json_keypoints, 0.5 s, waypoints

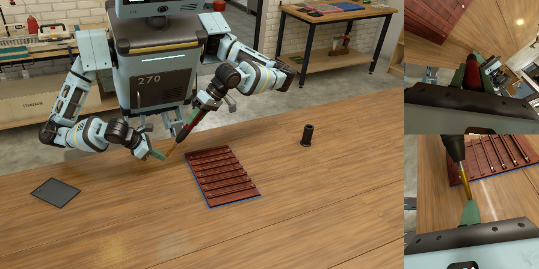R 394 -88 830, 6 71 -70, 100 -8 1, 0. L 403 33 965, -6 -61 -79, 47 -72 51, 30. Base. Camera 1350 -306 1604, -76 30 -57, 36 93 1
{"right": {"points": [386.3, -173.4, 913.8, 383.7, -87.5, 829.6, 403.6, -89.1, 829.7]}, "left": {"points": [410.0, 105.4, 1060.6, 414.9, 14.7, 978.3, 391.4, 50.9, 952.3]}, "base": [0.0, 0.0, 0.000]}

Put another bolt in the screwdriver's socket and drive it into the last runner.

{"right": {"points": [386.6, -175.7, 916.2, 377.0, -89.1, 832.0, 410.9, -91.8, 832.2]}, "left": {"points": [410.1, 108.7, 1061.7, 408.0, 28.5, 971.9, 398.6, 43.1, 961.4]}, "base": [-0.1, 0.1, 0.000]}
